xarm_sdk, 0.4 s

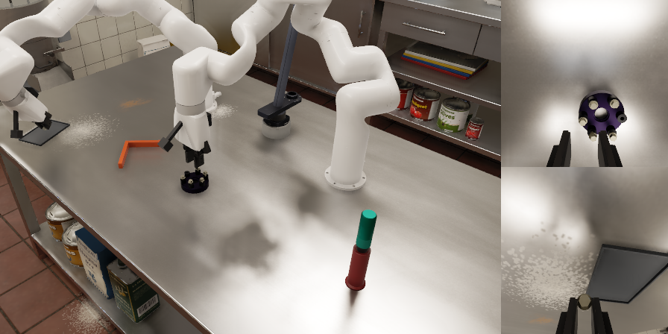R 588 -510 86, -46 -21 -87, 49 -87 -5, 13. L 415 52 129, 0 -1 -100, 0 -100 1, 27. Camera 1080 887 861, -59 -55 -59, -68 73 0
right.set_servo_cartesian([587.5, -509.6, 85.6, -176.6, 29.8, 31.1])
right.set_gripper_position(129)
left.set_servo_cartesian([414.8, 51.7, 128.6, 179.7, -0.2, 0.0])
left.set_gripper_position(260)

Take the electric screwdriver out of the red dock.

right.set_servo_cartesian([550.2, -423.7, 115.7, -176.8, 15.6, 40.2])
right.set_gripper_position(0)
left.set_servo_cartesian([442.1, 144.2, 173.1, 179.9, -0.1, 0.2])
left.set_gripper_position(308)
